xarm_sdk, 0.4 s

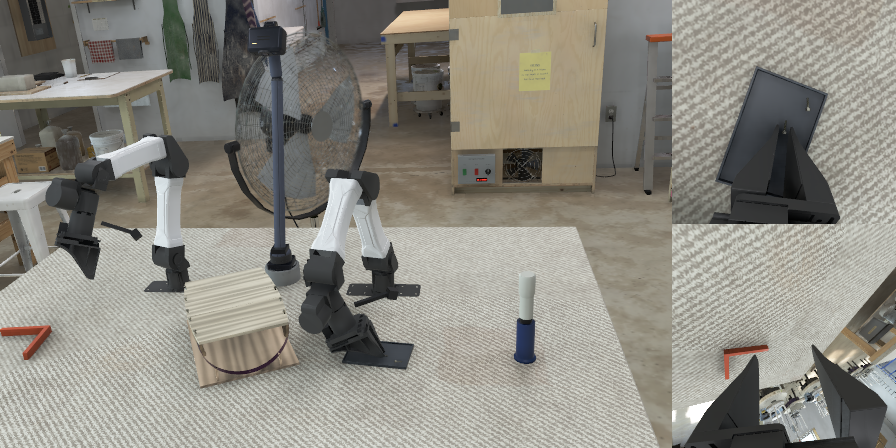R 351 -375 186, 51 -13 -85, 74 58 35, 69. L 386 333 18, -3 41 -91, 100 6 0, 14. Camera 1657 535 852, -91 -20 -37, -18 98 -8
right.set_servo_cartesian([350.7, -375.1, 185.8, 157.9, 23.0, 119.2])
right.set_gripper_position(781)
left.set_servo_cartesian([386.5, 332.5, 17.5, -179.7, -24.0, 93.1])
left.set_gripper_position(160)

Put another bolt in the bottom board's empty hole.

right.set_servo_cartesian([351.0, -375.0, 185.9, 157.9, 23.0, 119.1])
left.set_servo_cartesian([386.8, 332.5, 16.8, -179.7, -24.0, 93.1])
left.set_gripper_position(101)
